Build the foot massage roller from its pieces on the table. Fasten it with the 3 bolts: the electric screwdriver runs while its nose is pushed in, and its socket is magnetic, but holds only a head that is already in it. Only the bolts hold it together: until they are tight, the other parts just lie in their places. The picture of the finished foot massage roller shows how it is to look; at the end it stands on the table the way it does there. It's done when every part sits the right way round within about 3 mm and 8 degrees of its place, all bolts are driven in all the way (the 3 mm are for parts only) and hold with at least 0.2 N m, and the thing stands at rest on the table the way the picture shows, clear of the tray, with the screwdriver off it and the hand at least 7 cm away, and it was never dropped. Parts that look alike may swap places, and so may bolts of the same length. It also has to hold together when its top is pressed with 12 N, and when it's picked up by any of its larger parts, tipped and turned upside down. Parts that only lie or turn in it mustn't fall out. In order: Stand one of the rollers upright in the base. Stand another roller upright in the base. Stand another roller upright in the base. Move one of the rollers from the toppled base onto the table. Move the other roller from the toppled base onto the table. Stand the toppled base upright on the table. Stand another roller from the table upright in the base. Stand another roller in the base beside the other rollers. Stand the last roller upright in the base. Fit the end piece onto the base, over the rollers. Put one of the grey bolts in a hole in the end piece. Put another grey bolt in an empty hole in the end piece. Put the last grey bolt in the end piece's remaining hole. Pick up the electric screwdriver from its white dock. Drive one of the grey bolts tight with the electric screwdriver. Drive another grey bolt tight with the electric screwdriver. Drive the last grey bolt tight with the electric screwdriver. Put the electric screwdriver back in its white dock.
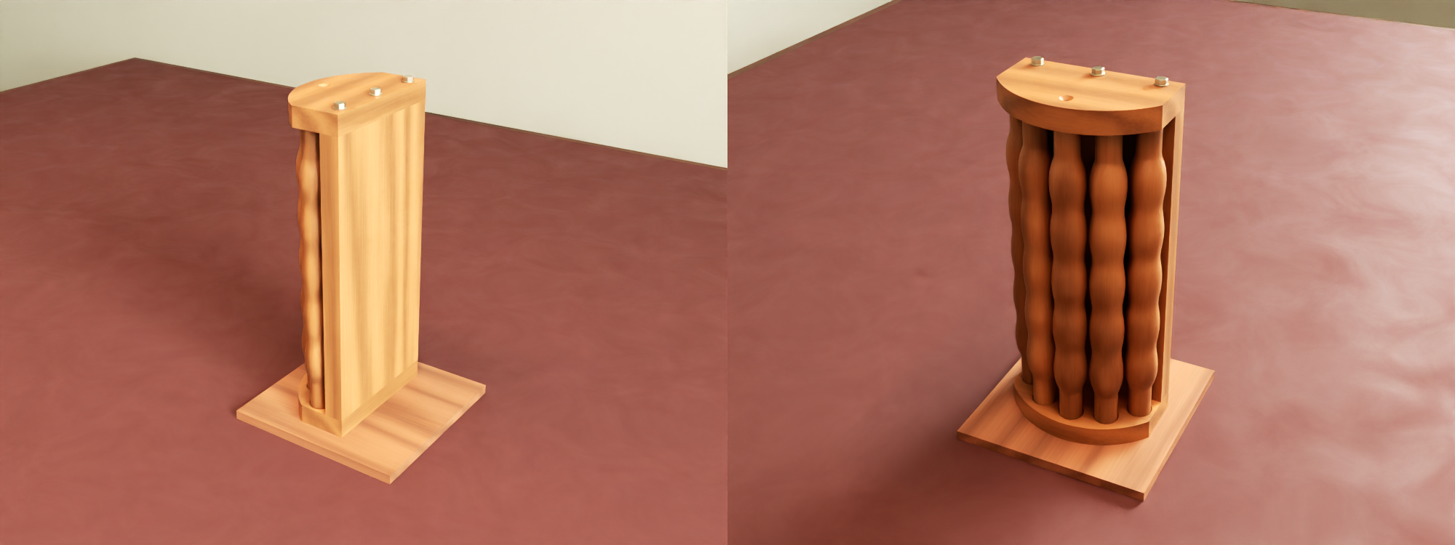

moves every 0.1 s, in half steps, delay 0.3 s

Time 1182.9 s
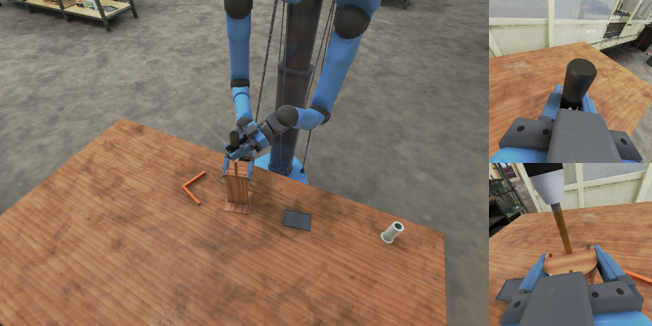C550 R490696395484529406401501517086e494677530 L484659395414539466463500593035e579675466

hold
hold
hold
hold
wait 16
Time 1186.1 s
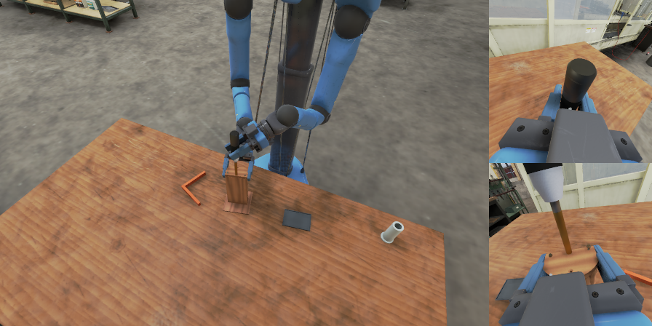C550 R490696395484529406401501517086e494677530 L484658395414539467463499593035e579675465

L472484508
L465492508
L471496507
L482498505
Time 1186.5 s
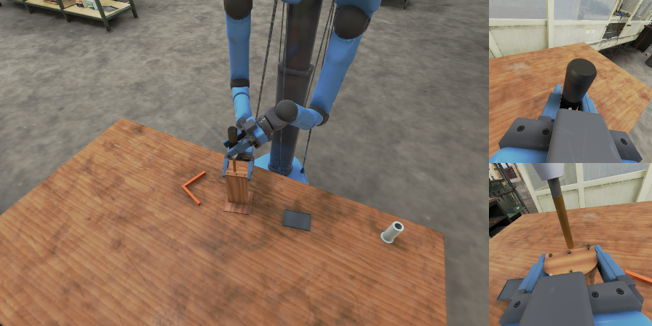C550 R490696395485529406401501517086e494677530 L481653396415540467463499593035e575674463

hold
hold
hold
L500498500
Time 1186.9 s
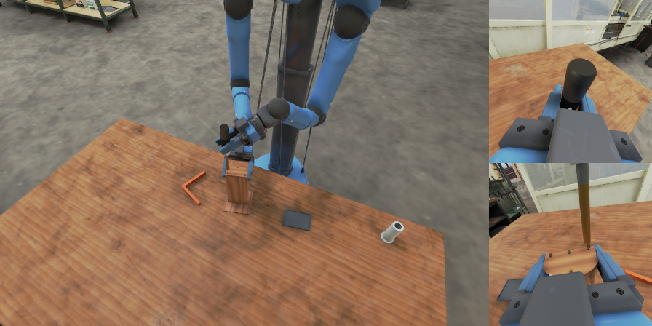C550 R490696395485529406401502517086e494677530 L476653397414540467463499593035e573674462

hold
hold
hold
hold
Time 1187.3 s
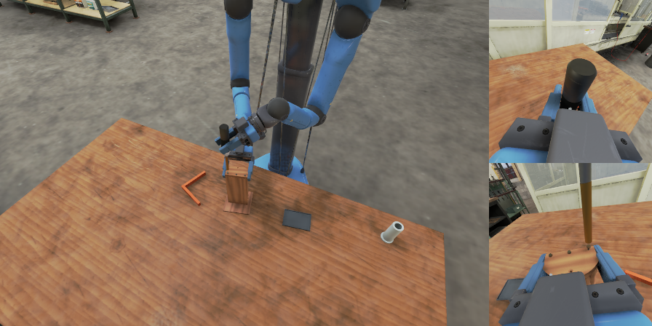C550 R490696395485529406401501517086e494677530 L476653397414540467463499593035e573674462

hold
hold
hold
hold
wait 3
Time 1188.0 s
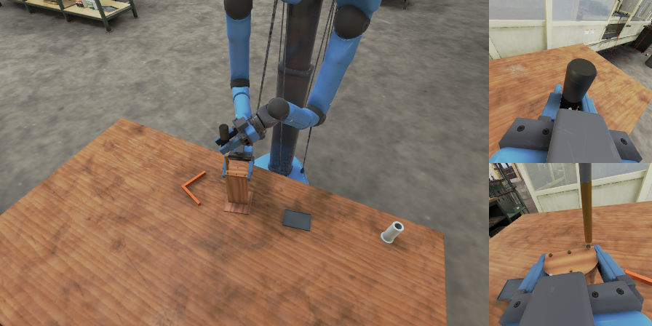C550 R490696395485529406401501517086e494677530 L476653397414540467463499593035e573674462

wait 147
L500500500
L499504498
L498508497
L500510496
L500508496
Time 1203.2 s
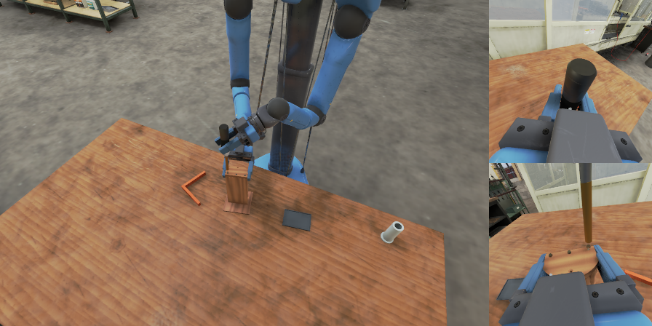C550 R490696395485529406401501516086e494677530 L476653396414540467464499593035e573674462

L498504497
L499502498
L503500501
L504500502
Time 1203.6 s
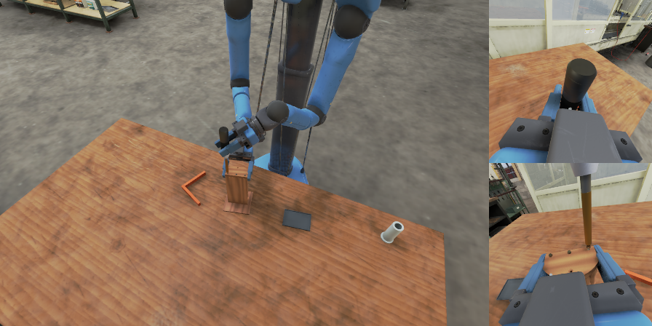C550 R490696395485529406401501516086e494677530 L475655396414540467464499593035e573674462

L500500504
L498498504
L496498500
L498498497
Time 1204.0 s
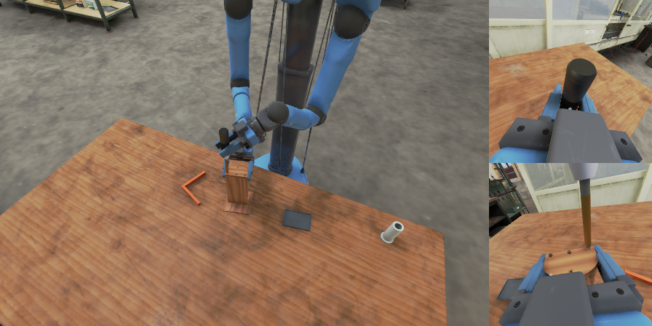C550 R490696395485529406401501516086e494677530 L476655395414540467464499593035e574674462

L500498496
L503498498
hold
L504498502
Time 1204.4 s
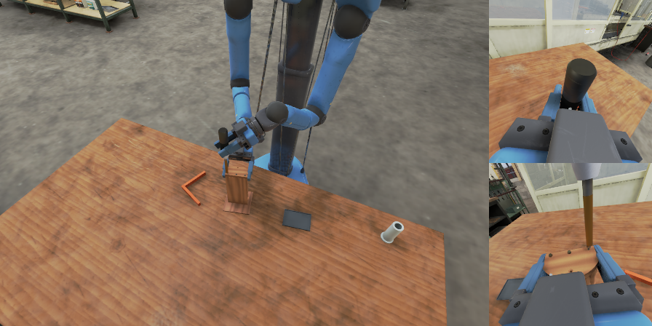C550 R490696395485529406401501516086e494677530 L475655395414540467464499593035e573674462

L500498504
hold
L498498501
L497500499
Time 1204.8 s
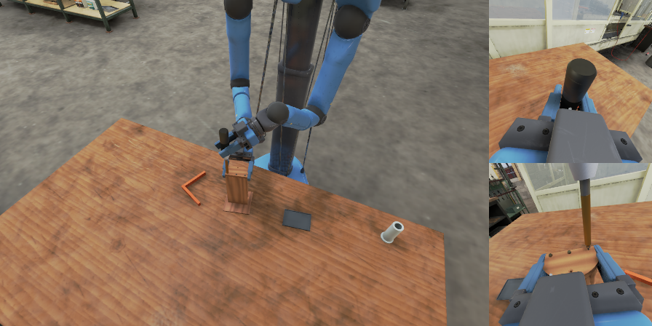C550 R490696395485529406401501516086e494677530 L476655395414540467464499593035e574674462

L500502500
L501502502
L500506500
L500508500
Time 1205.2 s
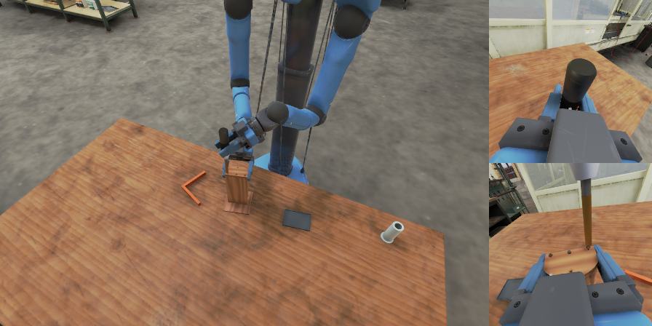C550 R490696395485529406401501516086e494677530 L475655395414540467464499593035e573674462

L500508500
L500508500
hold
L500508500
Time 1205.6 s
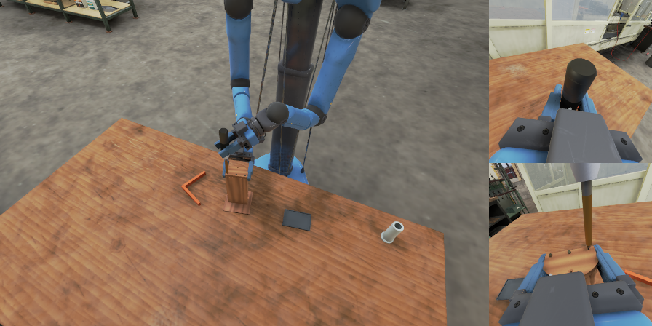C550 R490696395485529406401501516086e494677530 L475656395414539467464499593035e574674462

hold
hold
hold
hold
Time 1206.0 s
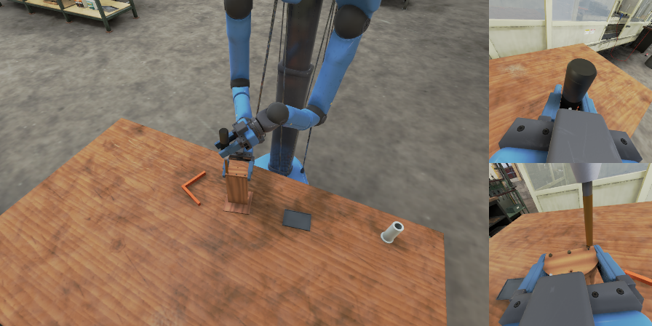C550 R490696395485529406401501516086e494677530 L475656396414539467464499593035e574674462

hold
hold
L500498496
L501488497
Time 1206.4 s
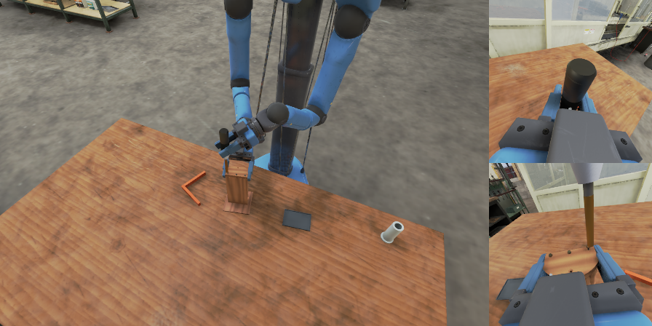C550 R490696395485529406401501516086e494677529 L475656396414539467464498593035e574674462

L501482497
L502476499
L503482501
hold
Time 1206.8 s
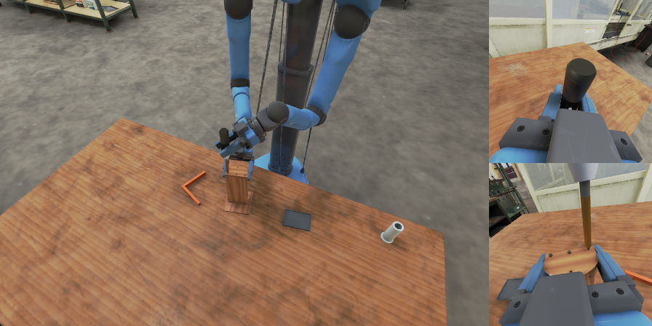C550 R490696395485529406401501516086e494677530 L476655395414540467464499593035e573674462

hold
hold
hold
hold
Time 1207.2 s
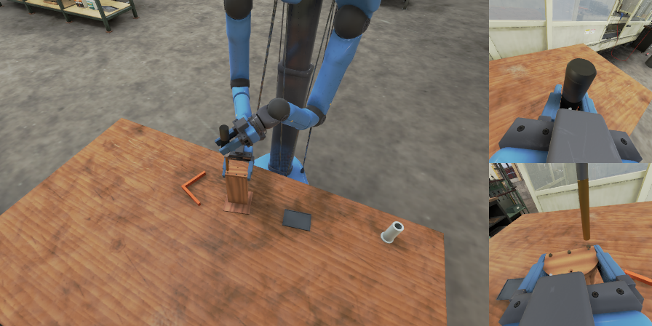C550 R490696395485529406401501516086e494677530 L476652395414540467463499593035e573673461

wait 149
L500502500
L500506500
L498510501
L497510499
L497508499
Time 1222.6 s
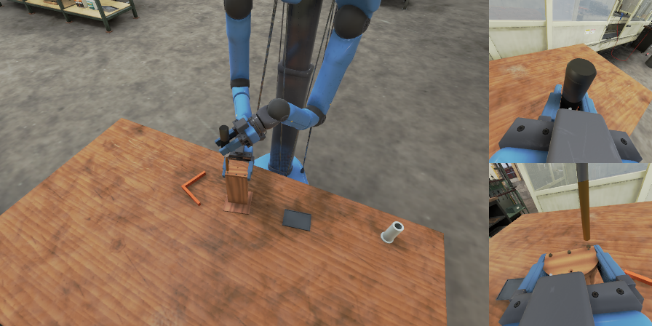C550 R490696395484529406401501517086e494677530 L476653395414540467463499593035e573674461

L499504498
L500502500
L503502501
hold
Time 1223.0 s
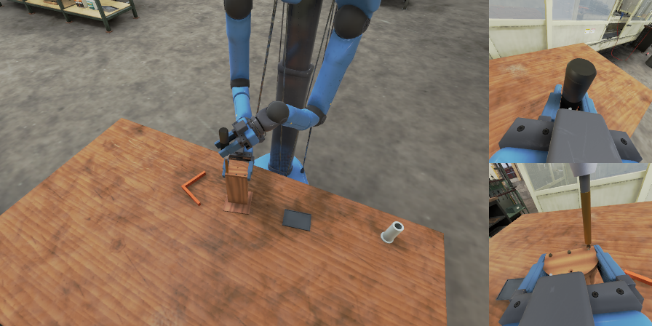C550 R490696395484529406401501517086e494677530 L475655395414540467464499593035e573674462

L499500503
L498500504
L497498502
L497498499
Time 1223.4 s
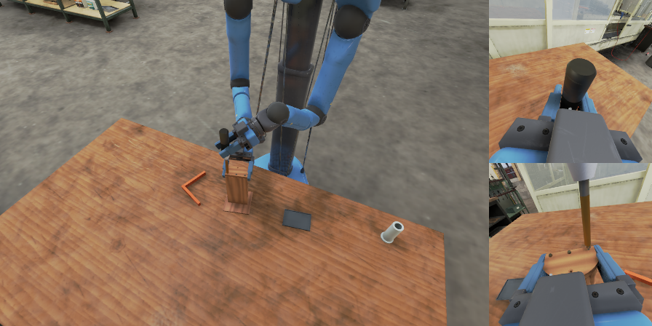C550 R490696395484529406401501517086e494677530 L476656395414540467464499593035e574674462

L501498497
hold
L503498501
hold
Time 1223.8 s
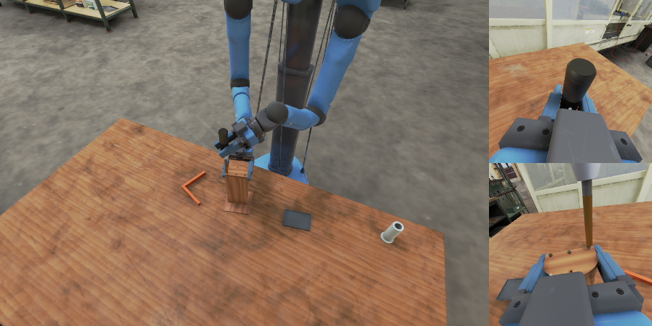C550 R490696395484529406401501517086e494677530 L475656395414540467464499593035e573674462

L501498502
L499498503
hold
L500500500
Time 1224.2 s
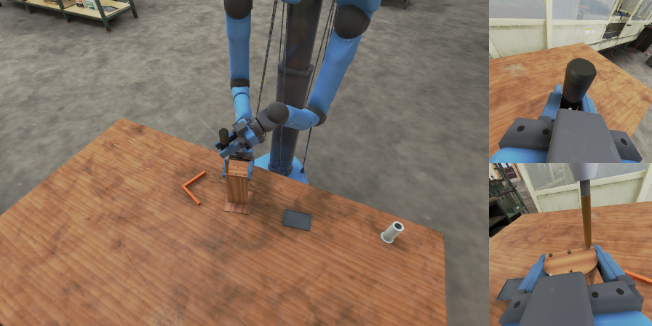C550 R490696395484529406401501517086e494677530 L476656395414540467464499593035e574674462

hold
L502504499
L500506500
L500508500
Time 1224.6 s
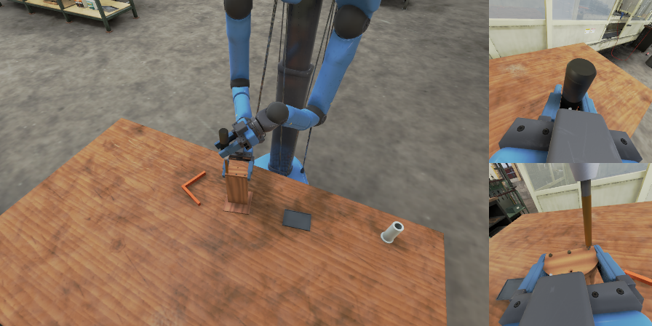C550 R490696395484529406401501517086e494677530 L475656395414540467464499593035e574674462

L498510501
L498510501
hold
hold
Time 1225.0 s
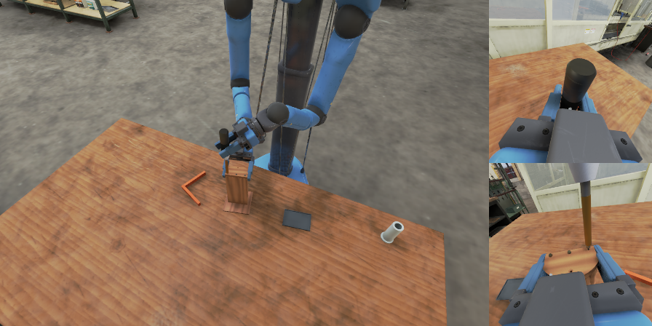C550 R490696395484529406401501517086e494677530 L476656395414539467464499593035e574674462

hold
hold
hold
hold
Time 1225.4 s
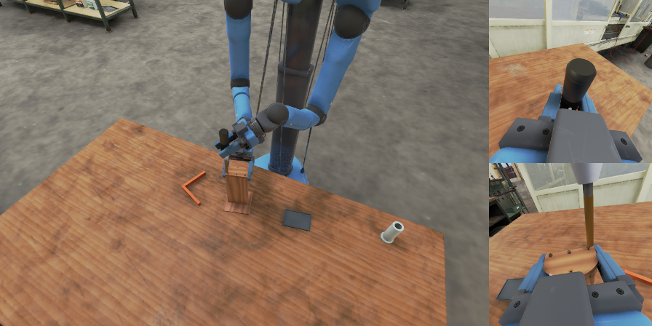C550 R490696395484529406401501517086e494677530 L475656395414539467464498593035e574674462

hold
hold
hold
L499510498
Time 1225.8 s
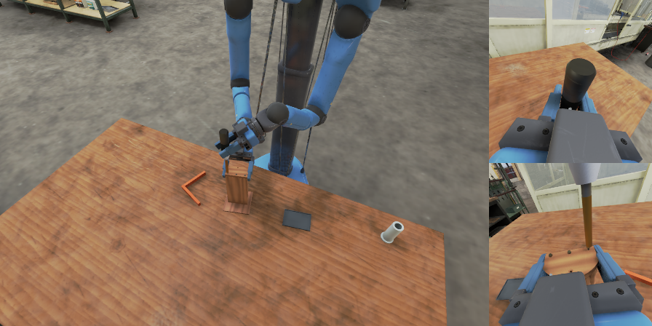C550 R490696395484529406401501517086e494677530 L476656395414540467464499593035e574674462

hold
L497512499
L497512499
L499512498
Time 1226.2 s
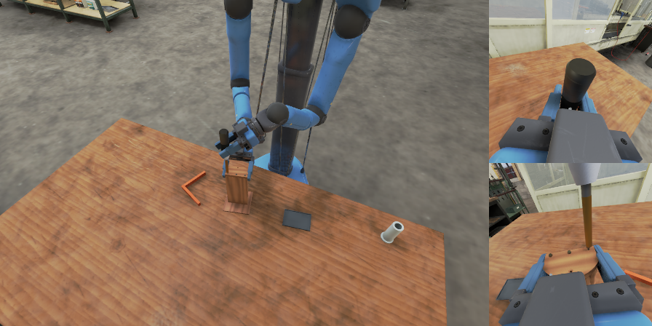C550 R490696395484529406401501517086e494677530 L476656395414540467464499593035e574674462

hold
hold
L498512497
hold
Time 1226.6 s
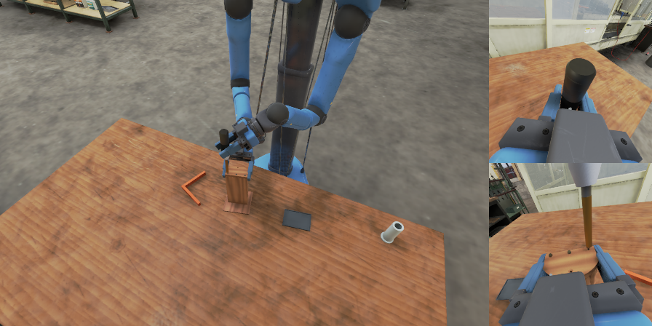C550 R490696395484529406401501517086e494677529 L476657395414540467464499593035e574674462

L499510498
L498510501
hold
hold
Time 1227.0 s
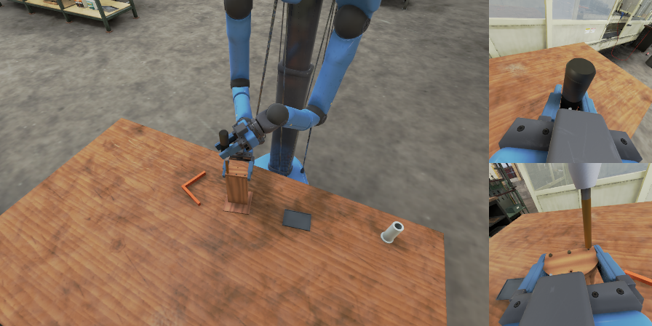C550 R490696395484529406401501517086e494677530 L476657395414540467464499593035e574674463

hold
L500510500
hold
L499510498
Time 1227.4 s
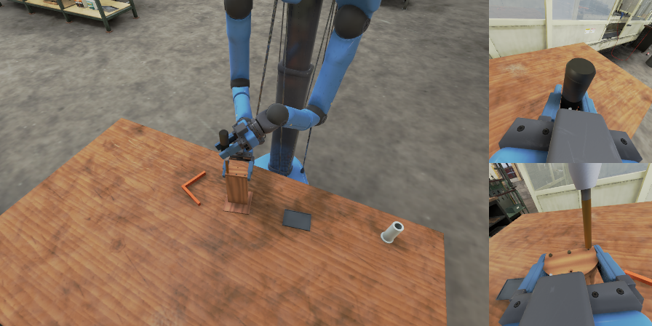C550 R490696395484529406401501517086e494677530 L476657395414539467464499593035e574674463

hold
hold
hold
L498512501
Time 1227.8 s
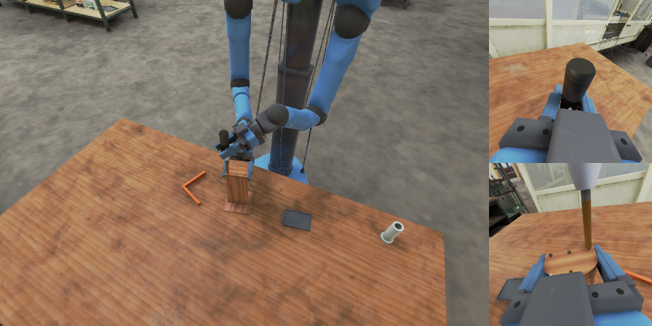C550 R490696395484529406401501517086e494677530 L476657395414539467464499593035e574674463

hold
hold
hold
hold
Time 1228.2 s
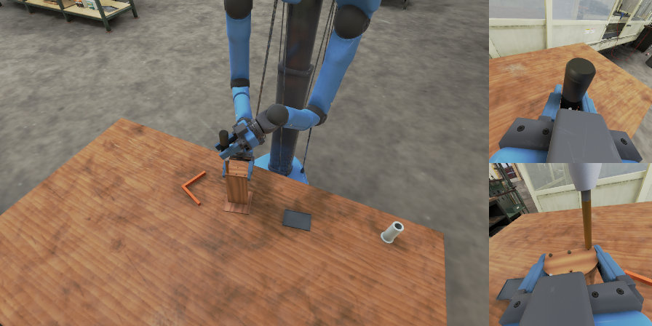C550 R490696395484529406401501517086e494677530 L475658395414539467464499593035e574674463

hold
L500510500
hold
L500512500
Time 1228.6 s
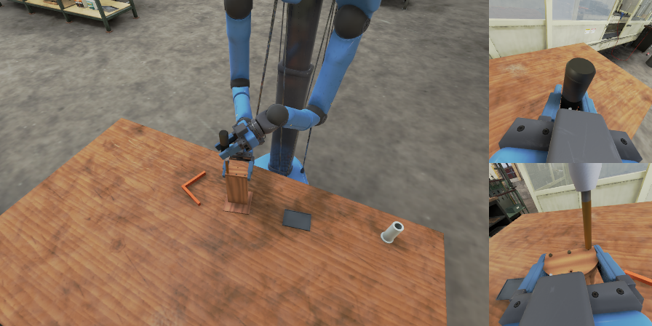C550 R490696395484529406401501517086e494677530 L475658395414539467464499593035e574674463

hold
hold
hold
hold
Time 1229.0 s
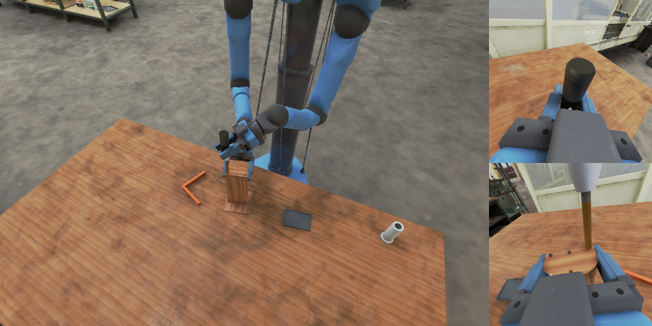C550 R490696395484529406401501517086e494677530 L476658395414539467464499593035e575674463

hold
hold
hold
hold
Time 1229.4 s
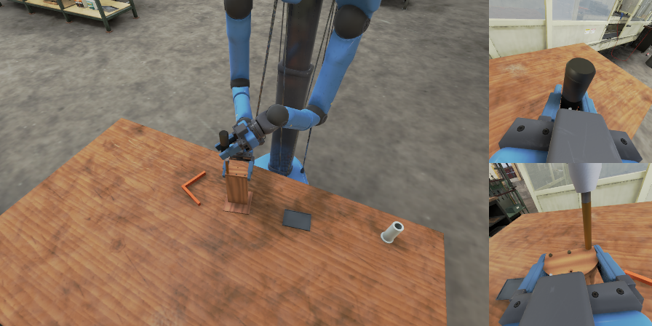C550 R490696395484529406401501517086e494677530 L476658395414539467464499593035e575674463

hold
hold
hold
L500512500
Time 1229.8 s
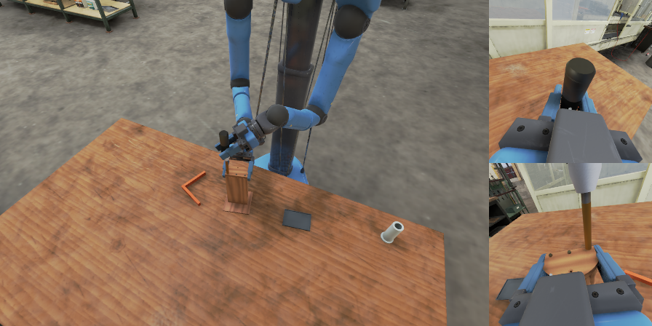C550 R490696395484529406401501517086e494677530 L476658395414539467464499593035e575674463

hold
hold
hold
hold
